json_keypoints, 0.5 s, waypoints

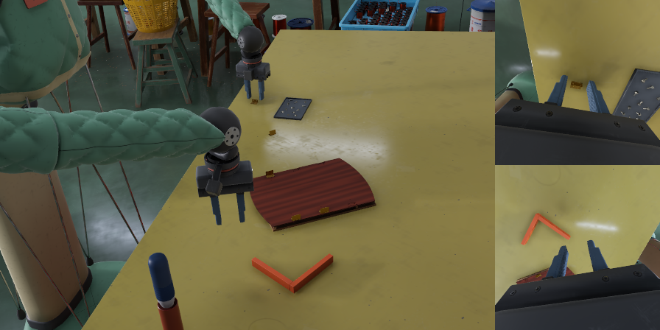R 681 -298 933, 1 -1 -100, -94 -35 0, 38. L 484 566 784, 0 0 -100, 99 -15 0, 38. Camera 1040 -1172 1655, -28 80 -54, 96 28 -9
{"right": {"points": [680.6, -297.7, 1052.7, 708.3, -288.4, 932.8, 654.1, -308.4, 932.6]}, "left": {"points": [484.8, 565.6, 904.3, 513.0, 561.2, 784.2, 455.6, 569.8, 784.4]}}

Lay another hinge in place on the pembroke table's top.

{"right": {"points": [680.5, -297.7, 1052.7, 708.3, -288.3, 932.8, 654.1, -308.3, 932.7]}, "left": {"points": [484.6, 565.9, 895.3, 512.9, 561.7, 775.2, 455.5, 570.4, 775.4]}}
